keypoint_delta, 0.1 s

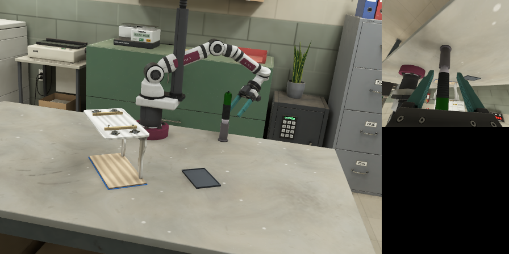R 250 537 1862, -54 70 -46, 64 -1 -77, 58. Camera 669, 3 32 95, 100 -9 0

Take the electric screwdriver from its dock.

R494501496499501504497502502
